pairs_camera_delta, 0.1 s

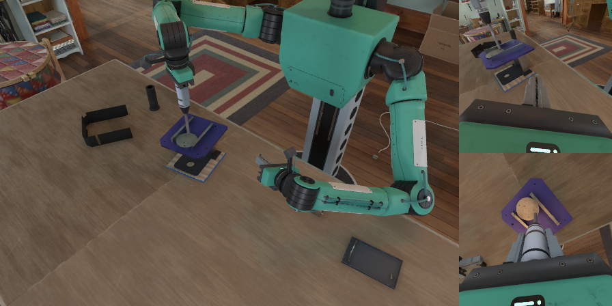R -147 -174 1030, 3 71 71, -48 -61 63, 36. L 98 23 1004, -44 -40 81, 88 -3 47, 2. Base. Camera 883, -2 -71 -70

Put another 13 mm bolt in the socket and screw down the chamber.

R: position x=+0 y=+3 z=+3 rotation rx=+0.2 ry=+0.0 rz=+0.1 grip=-10 | L: position x=-15 y=-10 z=+5 rotation rx=+6.6 ry=+2.6 rz=-6.4 grip=-2 | base forward=+0 left=+0 turn_left=+0.0
